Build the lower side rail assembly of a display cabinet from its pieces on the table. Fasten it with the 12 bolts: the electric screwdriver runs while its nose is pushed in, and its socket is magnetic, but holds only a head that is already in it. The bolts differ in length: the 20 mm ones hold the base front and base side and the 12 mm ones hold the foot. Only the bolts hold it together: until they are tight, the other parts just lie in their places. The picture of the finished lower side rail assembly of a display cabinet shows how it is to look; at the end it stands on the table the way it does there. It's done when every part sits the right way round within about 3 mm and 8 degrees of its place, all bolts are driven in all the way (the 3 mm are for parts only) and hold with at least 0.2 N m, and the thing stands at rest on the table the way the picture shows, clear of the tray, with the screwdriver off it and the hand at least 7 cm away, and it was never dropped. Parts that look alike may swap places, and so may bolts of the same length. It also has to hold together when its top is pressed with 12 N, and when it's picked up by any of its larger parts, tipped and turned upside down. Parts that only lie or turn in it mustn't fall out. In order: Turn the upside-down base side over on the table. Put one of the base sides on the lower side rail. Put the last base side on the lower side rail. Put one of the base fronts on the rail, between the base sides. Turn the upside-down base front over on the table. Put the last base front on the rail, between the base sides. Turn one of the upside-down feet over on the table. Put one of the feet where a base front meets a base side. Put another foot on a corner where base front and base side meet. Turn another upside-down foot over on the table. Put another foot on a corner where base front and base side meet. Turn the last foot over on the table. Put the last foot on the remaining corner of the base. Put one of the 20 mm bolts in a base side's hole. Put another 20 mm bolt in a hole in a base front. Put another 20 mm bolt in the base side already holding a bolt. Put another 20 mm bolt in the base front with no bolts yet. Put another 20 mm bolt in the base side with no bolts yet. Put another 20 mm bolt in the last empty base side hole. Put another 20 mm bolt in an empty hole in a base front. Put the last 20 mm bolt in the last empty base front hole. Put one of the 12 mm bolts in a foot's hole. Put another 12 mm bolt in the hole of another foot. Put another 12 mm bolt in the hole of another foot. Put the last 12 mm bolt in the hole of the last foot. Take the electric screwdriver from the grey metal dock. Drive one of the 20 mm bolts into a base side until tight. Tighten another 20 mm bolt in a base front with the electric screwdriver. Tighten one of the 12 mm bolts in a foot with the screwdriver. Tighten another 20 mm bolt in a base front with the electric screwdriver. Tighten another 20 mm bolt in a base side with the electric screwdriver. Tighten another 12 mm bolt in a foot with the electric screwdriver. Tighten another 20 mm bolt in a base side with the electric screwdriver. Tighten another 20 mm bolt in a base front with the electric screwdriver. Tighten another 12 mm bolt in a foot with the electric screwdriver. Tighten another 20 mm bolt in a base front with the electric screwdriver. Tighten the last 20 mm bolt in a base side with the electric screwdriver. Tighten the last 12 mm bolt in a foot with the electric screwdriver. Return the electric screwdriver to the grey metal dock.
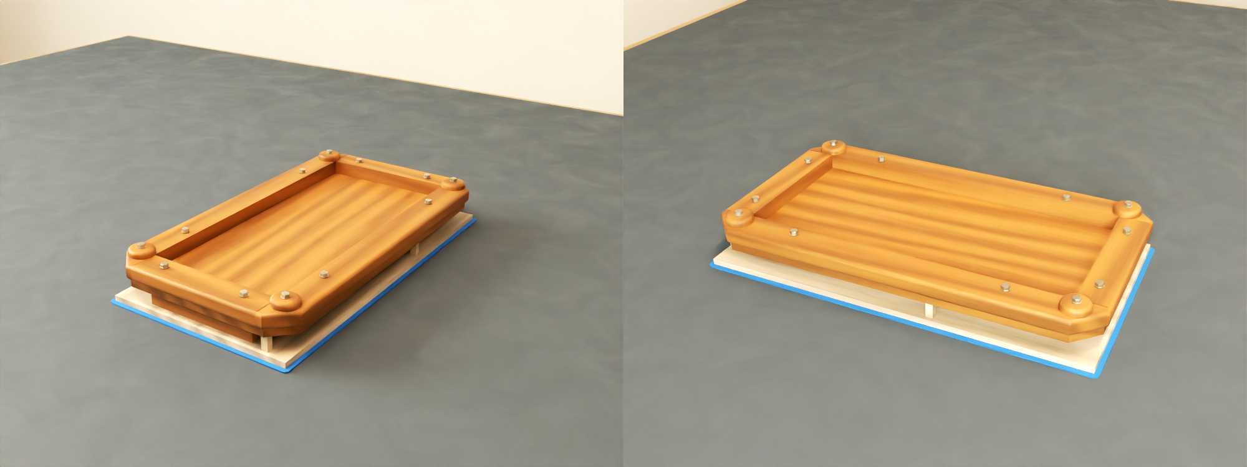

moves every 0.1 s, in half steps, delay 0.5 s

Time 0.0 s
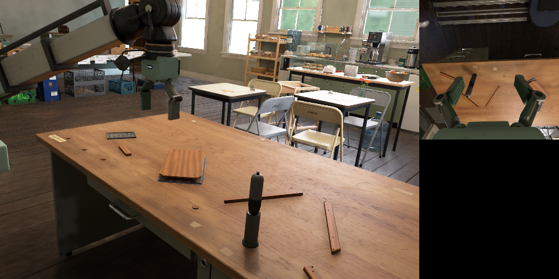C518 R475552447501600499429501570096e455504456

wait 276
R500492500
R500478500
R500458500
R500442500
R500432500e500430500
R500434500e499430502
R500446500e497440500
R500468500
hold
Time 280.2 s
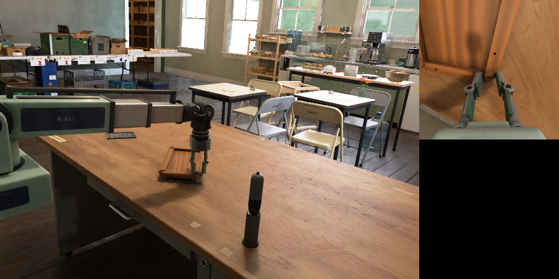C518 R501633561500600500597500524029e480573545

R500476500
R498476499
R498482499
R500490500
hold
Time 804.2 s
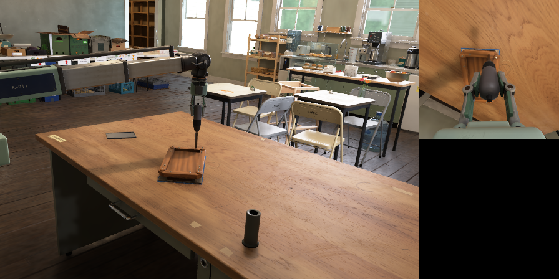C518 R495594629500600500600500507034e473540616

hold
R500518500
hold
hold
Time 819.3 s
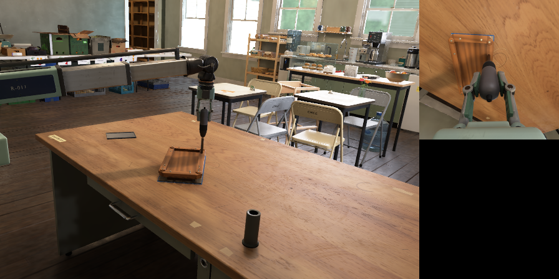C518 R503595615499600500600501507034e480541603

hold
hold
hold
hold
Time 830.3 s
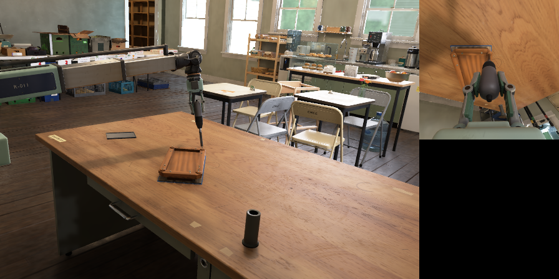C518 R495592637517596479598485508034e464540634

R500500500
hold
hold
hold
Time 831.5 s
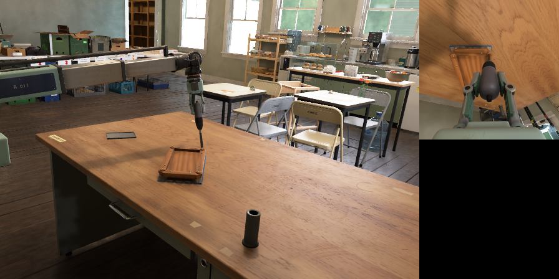C518 R495593637517596479598485508034e465541634

hold
hold
hold
hold
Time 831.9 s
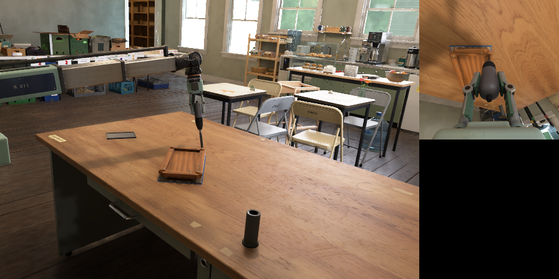C518 R495593637517596479598485508034e465541634

hold
R502498497502500501500
R505498493505500503500
R508498489508500506500
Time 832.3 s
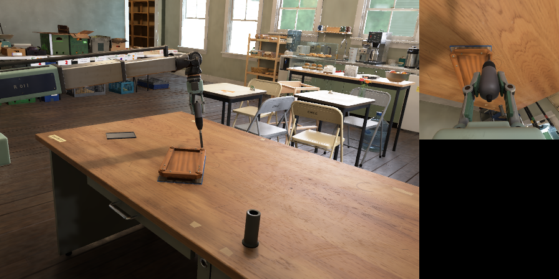C518 R495593637517596479598485508034e465541634

R510498485510500507500
R514498483510500510500
R514500483510500510500
R514500483510500510500
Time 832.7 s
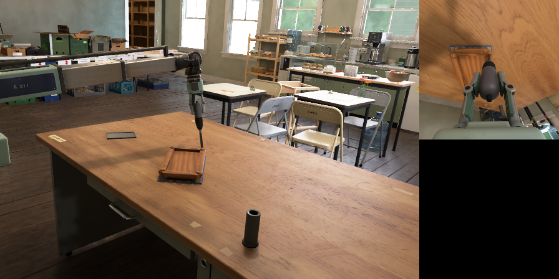C518 R496593637516596479599485508034e465541633

R514500483510500510500
R514500483510500510500
R515502482510502510500
R514502483510500510500
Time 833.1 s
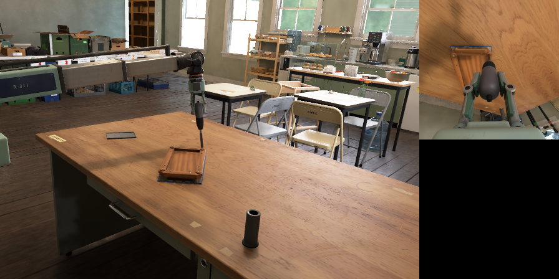C518 R497592635513598484599488508034e469540628

R513502482511500508500
R513502482511500508500
R513502482509500509500
R512502486507500507500
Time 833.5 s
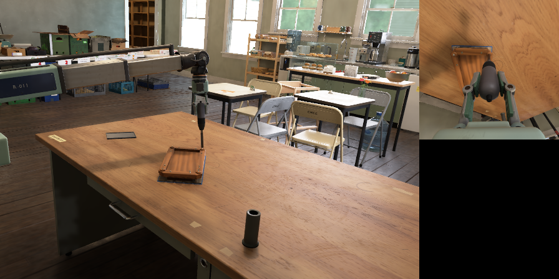C518 R500592632508599490600493507034e474539623

R511502488505500506500
hold
hold
hold
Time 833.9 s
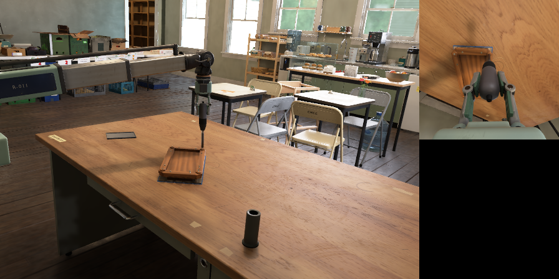C518 R502592629503600496600497507034e478538617

R500502500
hold
hold
hold
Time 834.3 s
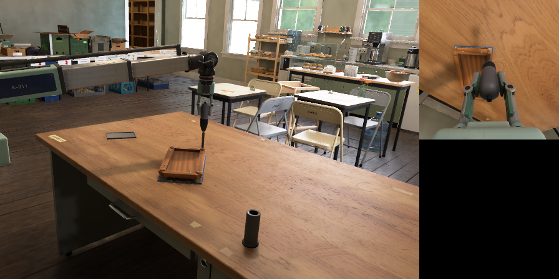C518 R503592627499600500600501507034e481538615

hold
hold
hold
hold
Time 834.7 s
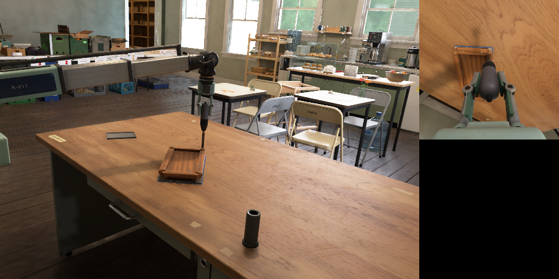C518 R503592627499600500600501507034e481538615

hold
hold
hold
hold
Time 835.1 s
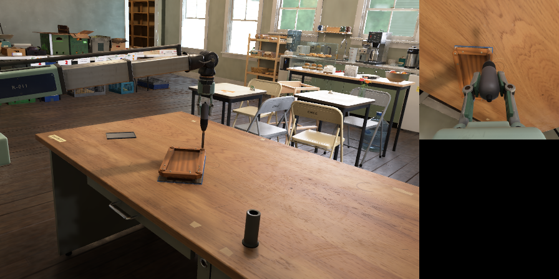C518 R503592627499600500600501507034e481538615

hold
hold
hold
hold
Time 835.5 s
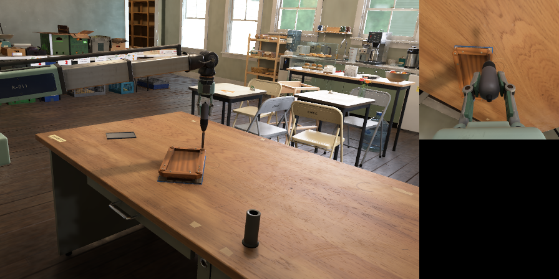C518 R503592627499600500600501507034e481538615

hold
hold
R500500500
hold
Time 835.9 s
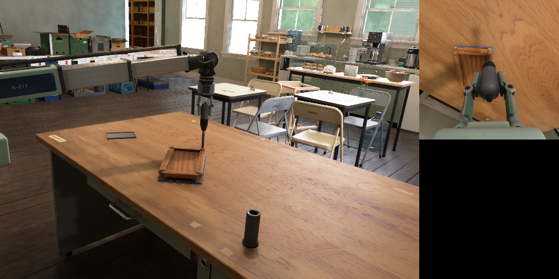C518 R503592627499600500600501507034e481538615

hold
hold
hold
hold
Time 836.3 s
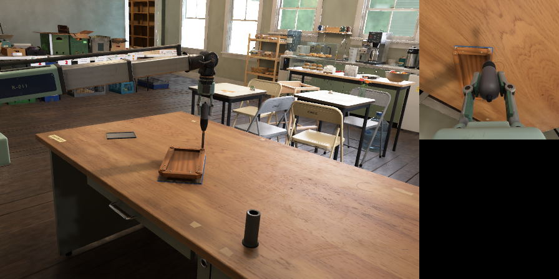C518 R503592627499600500600501507034e481538615

hold
hold
hold
hold
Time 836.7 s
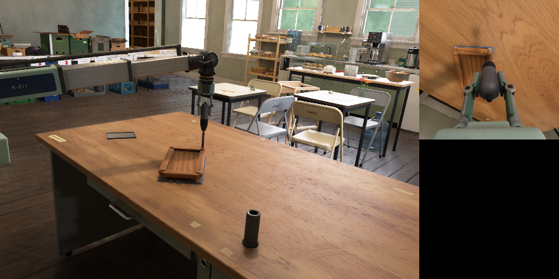C518 R503592627500600500600500507034e481538615

hold
hold
hold
hold
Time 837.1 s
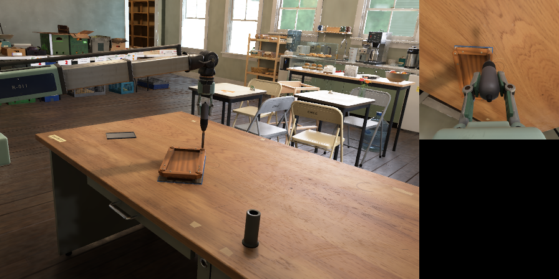C518 R503592627500600500600500507034e481538615

hold
hold
hold
hold
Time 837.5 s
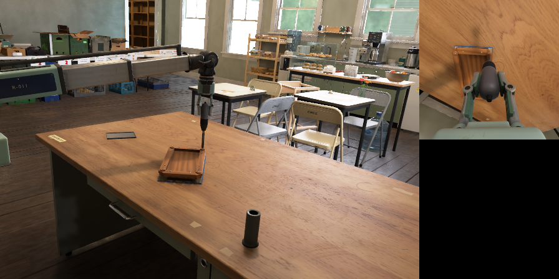C518 R503592627500600500600501507034e481538615

R501504498
R501508498
R501512498
R500514500
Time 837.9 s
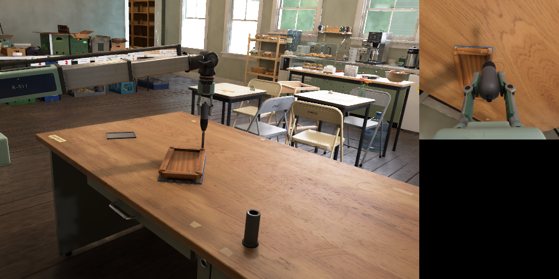C518 R503592627500600500600501507034e481538615

R500514500
hold
R501514498
R501514498
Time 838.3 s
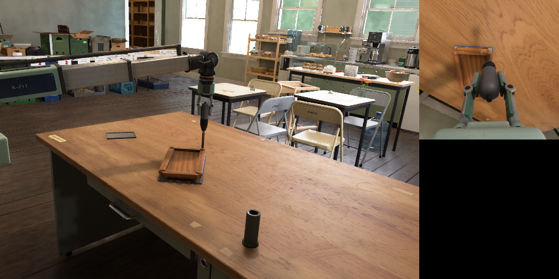C518 R503592627499600500600501507034e481538615

R501516498
hold
R500516500
hold
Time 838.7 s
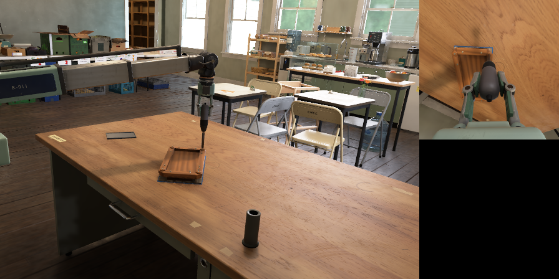C518 R503593627500600500600500507034e481539615

R500518500
hold
hold
hold
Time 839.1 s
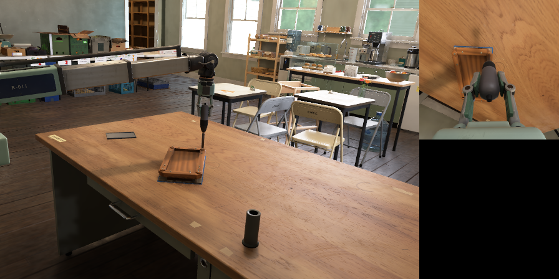C518 R503593627500600500600500507034e481539615

hold
R503518500
hold
hold
